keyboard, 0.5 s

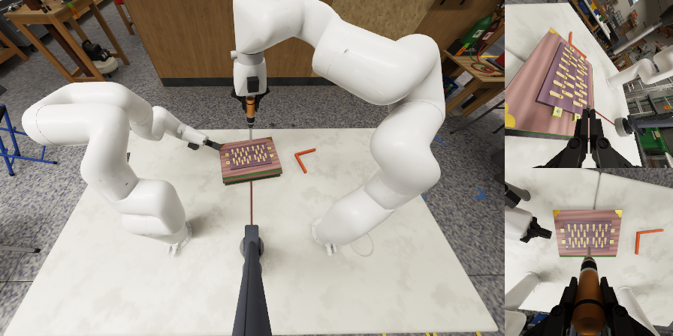R -7 389 513, 0 100 -1, 98 0 19, 31. L -176 630 521, 91 35 -23, 12 -75 -65, 2. Camera 794, 0 85 53, 100 0 0

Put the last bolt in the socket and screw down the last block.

R> a23 r1 w6 x31 L> d75 f5 w4 i33 e10 l18 x2
